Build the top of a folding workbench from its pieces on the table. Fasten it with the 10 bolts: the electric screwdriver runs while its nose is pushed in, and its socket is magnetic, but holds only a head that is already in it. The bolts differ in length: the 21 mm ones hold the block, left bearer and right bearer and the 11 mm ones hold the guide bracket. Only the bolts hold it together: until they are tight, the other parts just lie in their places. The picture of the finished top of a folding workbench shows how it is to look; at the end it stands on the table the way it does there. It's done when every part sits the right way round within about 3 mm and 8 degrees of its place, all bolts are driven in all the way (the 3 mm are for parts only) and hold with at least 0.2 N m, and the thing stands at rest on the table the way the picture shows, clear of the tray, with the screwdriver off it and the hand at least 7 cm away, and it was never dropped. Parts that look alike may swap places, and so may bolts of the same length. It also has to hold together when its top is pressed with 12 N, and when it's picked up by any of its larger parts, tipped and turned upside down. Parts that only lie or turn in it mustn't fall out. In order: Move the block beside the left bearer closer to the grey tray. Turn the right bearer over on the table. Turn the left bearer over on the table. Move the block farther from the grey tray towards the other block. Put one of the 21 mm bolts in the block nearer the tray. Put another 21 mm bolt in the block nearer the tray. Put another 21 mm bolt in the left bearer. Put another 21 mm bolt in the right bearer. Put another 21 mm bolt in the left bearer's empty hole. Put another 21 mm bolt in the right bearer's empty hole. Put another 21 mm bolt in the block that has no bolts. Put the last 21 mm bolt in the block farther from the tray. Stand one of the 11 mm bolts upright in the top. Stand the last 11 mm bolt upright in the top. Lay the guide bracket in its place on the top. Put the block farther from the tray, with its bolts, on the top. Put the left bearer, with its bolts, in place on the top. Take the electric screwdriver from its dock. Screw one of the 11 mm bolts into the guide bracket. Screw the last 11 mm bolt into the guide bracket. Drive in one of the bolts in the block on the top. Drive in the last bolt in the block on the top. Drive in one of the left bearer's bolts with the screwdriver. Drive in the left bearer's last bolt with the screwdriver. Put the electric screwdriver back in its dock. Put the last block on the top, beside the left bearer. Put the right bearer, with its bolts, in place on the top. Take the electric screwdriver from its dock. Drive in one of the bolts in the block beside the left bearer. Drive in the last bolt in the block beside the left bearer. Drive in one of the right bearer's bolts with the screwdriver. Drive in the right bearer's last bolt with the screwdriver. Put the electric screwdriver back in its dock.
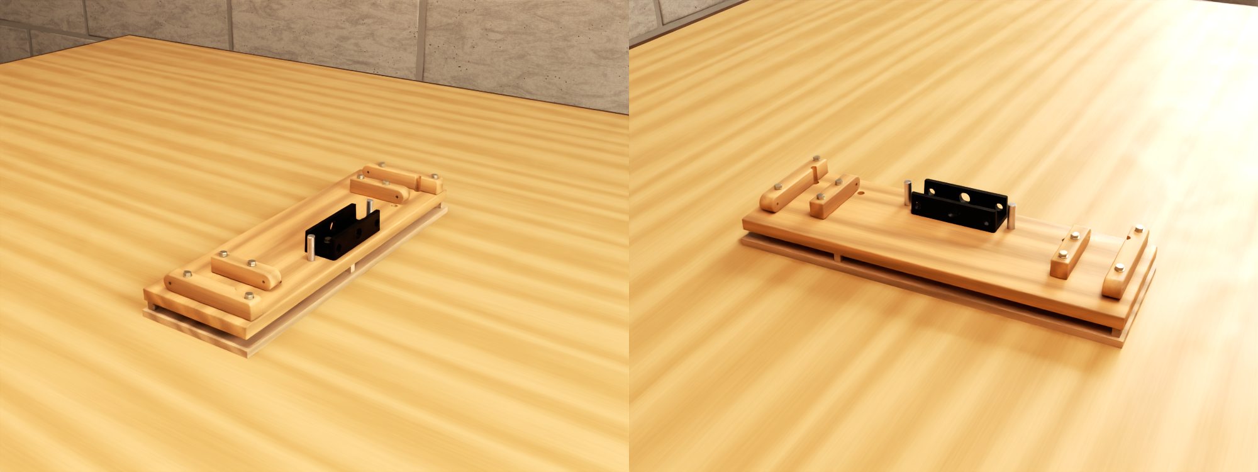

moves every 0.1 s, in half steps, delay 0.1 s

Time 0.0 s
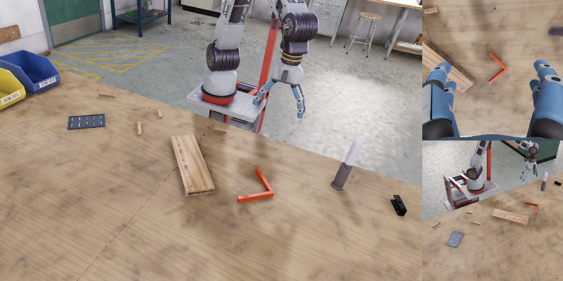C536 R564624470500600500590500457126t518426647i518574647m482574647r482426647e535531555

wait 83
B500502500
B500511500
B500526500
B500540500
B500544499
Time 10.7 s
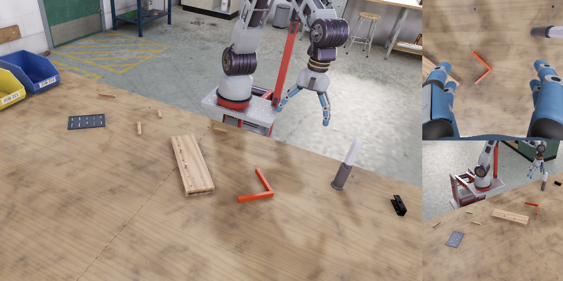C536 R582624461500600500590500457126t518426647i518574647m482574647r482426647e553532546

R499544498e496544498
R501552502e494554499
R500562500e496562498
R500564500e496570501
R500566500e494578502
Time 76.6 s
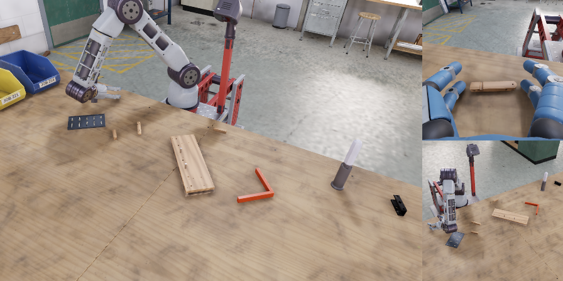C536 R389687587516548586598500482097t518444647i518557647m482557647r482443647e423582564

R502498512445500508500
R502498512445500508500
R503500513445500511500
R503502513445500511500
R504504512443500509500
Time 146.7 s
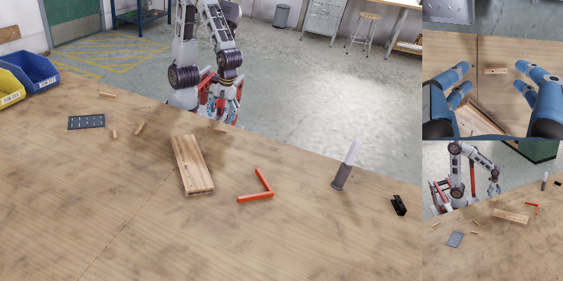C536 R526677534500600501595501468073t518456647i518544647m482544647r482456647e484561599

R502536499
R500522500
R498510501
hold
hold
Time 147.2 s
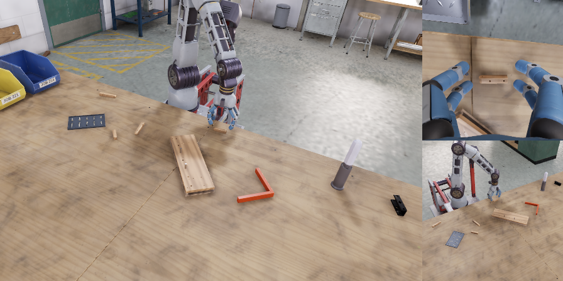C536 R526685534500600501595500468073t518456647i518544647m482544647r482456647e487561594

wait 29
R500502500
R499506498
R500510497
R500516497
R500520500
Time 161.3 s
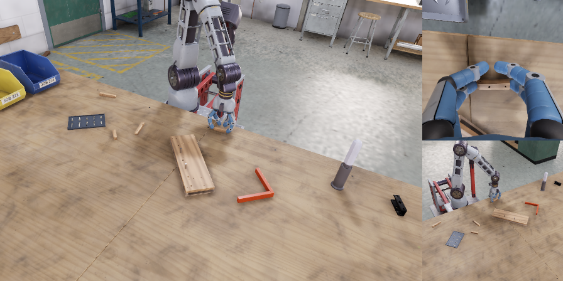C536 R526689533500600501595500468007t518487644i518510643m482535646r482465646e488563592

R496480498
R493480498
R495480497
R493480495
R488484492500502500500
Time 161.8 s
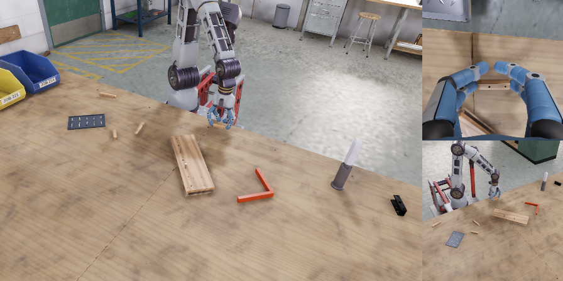C536 R525684533500600501595500467007t518487644i518510643m482535646r482465646e486562595

R479488486500506500500
R471492480500510500500
R460494473500514500500
R455496469501516502500
R454498470501518502500
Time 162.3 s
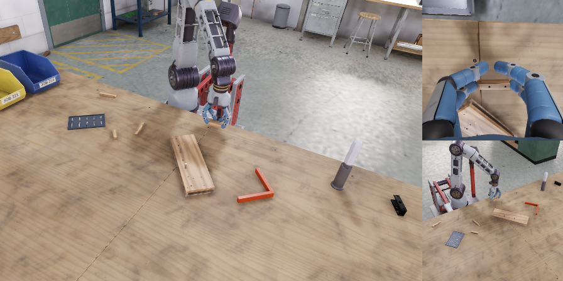C536 R517681527501600501591500460007t518487644i518510643m482535646r482465646e484562595

R454498470498518501500
R454500468498518501500
R454500468500518500500
R451502467500520500500
R451500467498520501500
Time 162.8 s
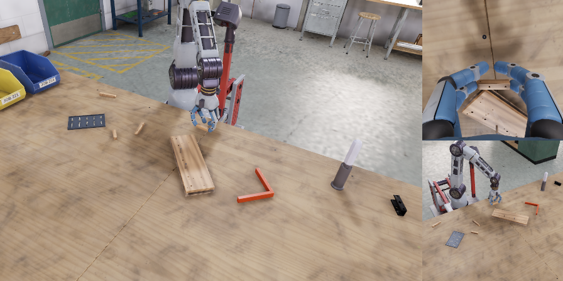C536 R506681520501600501585500447007t518487644i518510643m482535646r482465646e483562593

R451502467498518501500
R450502466500518500500
R449502464500518500500
R450500466500518503500
R450500466500518503500
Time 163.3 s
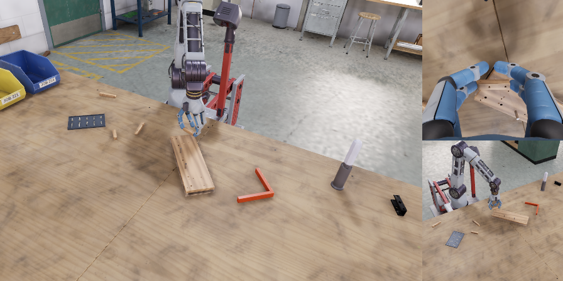C536 R493681511501600501574500433007t518487644i518510643m482535646r482465646e482563587

R450500466500518500500
R450500466500518500500
R450498466498518501500
R451498464498518501500
R451500467500518500500
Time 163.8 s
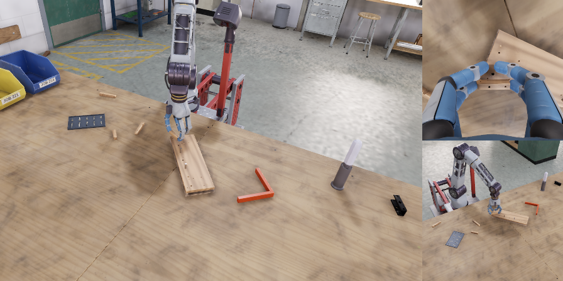C536 R480681502501600501562500421007t518487644i518510643m482535646r482465646e479565580

R451502467500518500500
R450504466500518503500
R450504463500516503500
R449504461500516500500
R449500461500518500500
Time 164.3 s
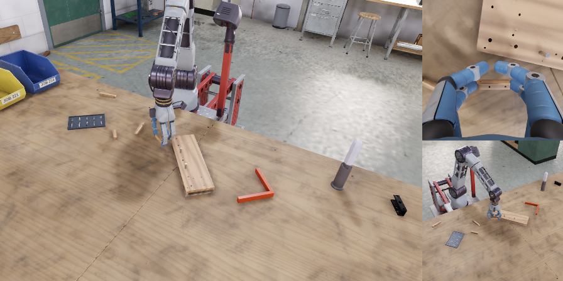C536 R466681494501600501548501413007t518487644i518510643m482535646r482465646e476567572

R454502465500518500500
R460502468498514501500
R466506476498512501500
R478510485500508500500
R487514490500506500500
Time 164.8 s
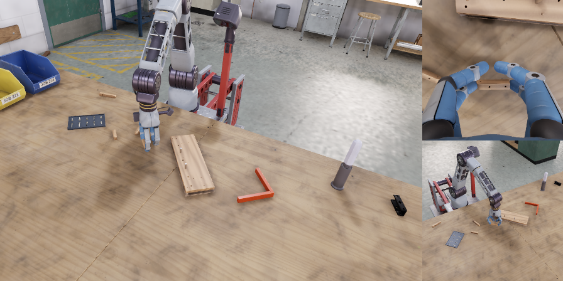C536 R455682485501600501536500407007t518487644i518510643m482535646r482465646e471570564

R495518497
R499520498
R500520500
R500520500
R498518501
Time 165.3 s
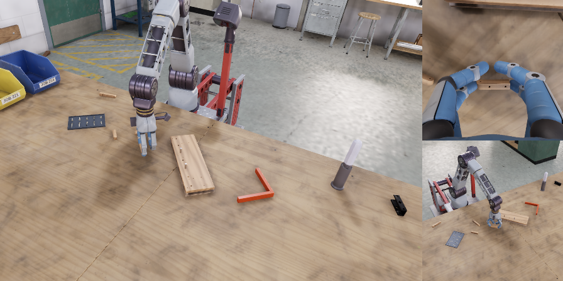C536 R453687484501600501533500406007t518487644i518510643m482535646r482465646e470572560

R500514503
R500508503
R500506500
hold
hold
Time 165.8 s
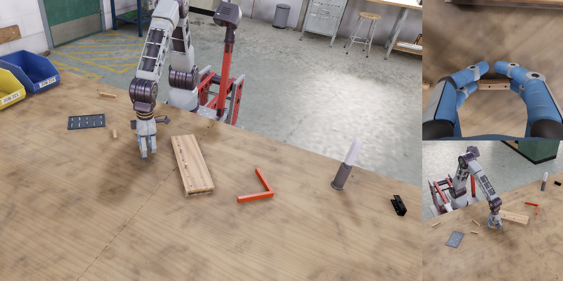C536 R453690484501600501533500406007t518487644i518510643m482535646r482465646e469573559

hold
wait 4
R500502500
R500506500
R500506500
R500504500
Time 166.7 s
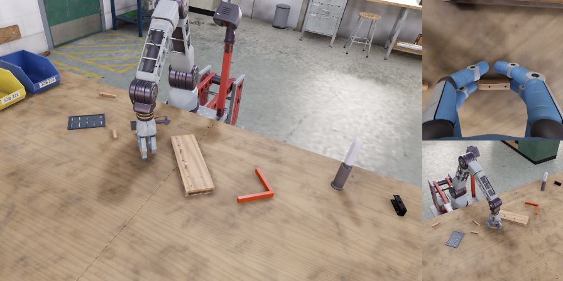C536 R453691484501600501533500406007t518487644i518510643m482535646r482465646e469573559

R500500500
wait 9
Rt500496501i500504501m500491499r500509499
Rt500484503i500517503m500499500r500501500
Rt500473503i500530504m500507500r500493500
Rt500474501i500530502m500509500r500491500
Rt500483500m500509500r500490500
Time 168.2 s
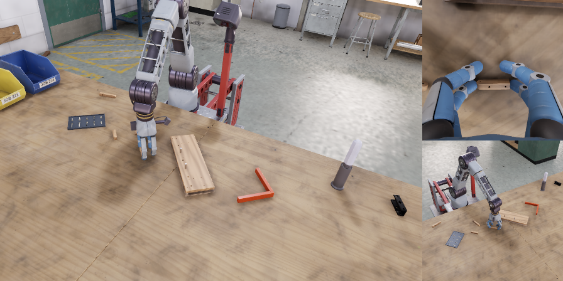C536 R453691484501600501533500406036t518473647i518524646m482537647r482464647e469573559

Rm500505500r500495500
Ri500504500
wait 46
Rt500495501i500504501m500504501r500496501
Rt500487502i500514502m500514502r500486502
Rt500477501i500523501m500521501r500477501
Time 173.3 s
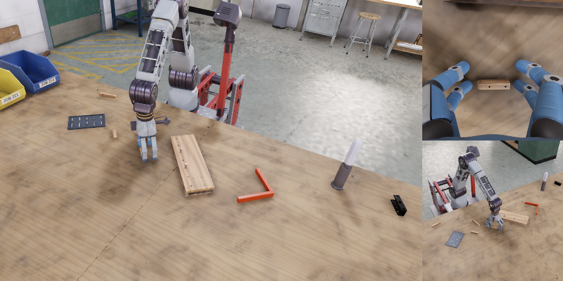C536 R453691484501600501533500406078t518453647i518547647m482546647r482454647e469573559

Rt500475499i500524499m500525499r500475499
Rt500484498i500517498m500519498
Rt500492498r500491498
Rr500497499
hold
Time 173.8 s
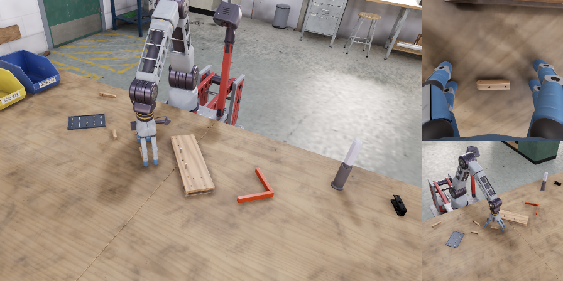C536 R453691484501600501533500406126t518427647i518573647m482573647r482427647e469573559

hold
hold
R500498500
R498492501
R496484501500502500500
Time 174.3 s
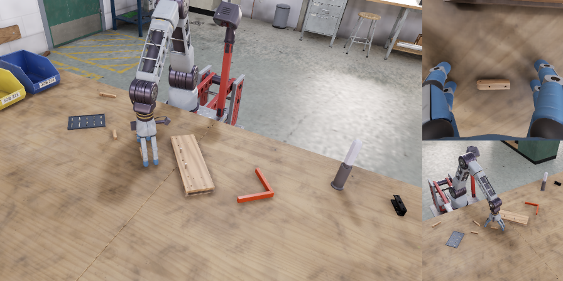C536 R453691484501600501533500406126t518425646i518574647m482574646r482426646e469573559

R485476507500510500500
R471472515500520500500
R453468527500532500500
R439468536500542500500
R430470543500548500500
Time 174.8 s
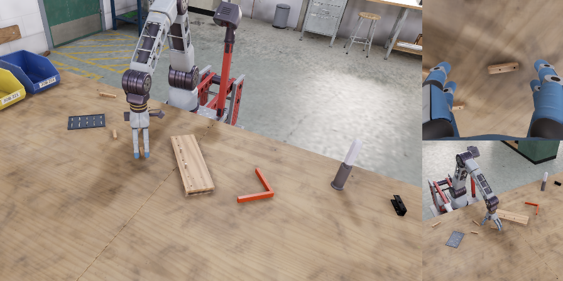C536 R445684488501600500516500401126t518425646i518574647m482574646r482426646e468571564

R426472546501552502500
R426472546501554502500
R425474544501554502500
R422480546501554502500
R418486547500556503500
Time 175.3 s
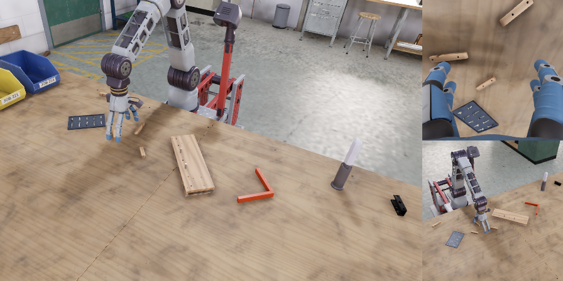C536 R426676500501600500468500405126t518425646i518574647m482574646r482426646e464568573

R415492547500556503500
R414498545501556502500
R415500547502558499500
R416500551500558500500
R413502554501556502500
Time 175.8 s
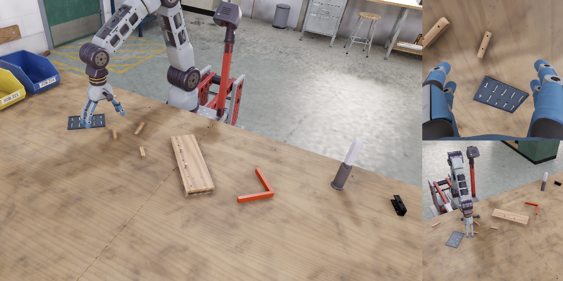C536 R402675515501600500421501438126t518425646i518574647m482574646r482426646e456568578

R412504550501554502500
R421504542501548502500
R439502536501538502500
R460500524501524502500
R479502512501512502500
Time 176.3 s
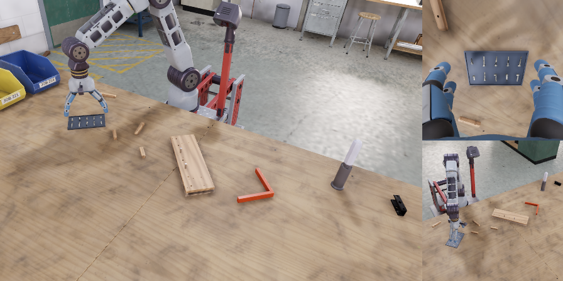C536 R384675525500600500404500471126t518425646i518574647m482574646r482426646e449569579

R492502503
R498502501500502500500
hold
hold
hold
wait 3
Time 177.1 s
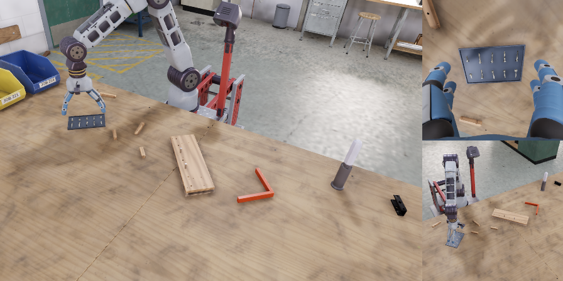C536 R383676526500600500403500475126t518426646i518574647m482574646r482426647e447570579

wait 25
Rt500502500i500499500m500499500r500501500
Rt500505500i500496500m500496500r500504500
R500502500497502500500t500508500i500493500m500492500r500507500
R498504501t500510500i500491500m500490500r500510500
R497506502497504500500t500511501i500490500m500490500r500510500
R498506501497504500500t500508501i500489500m500490500r500511500
R500506503497504500500t500506500i500489500m500489500r500511500
R501506504496504498500t500505500i500489500m500489500r500511500
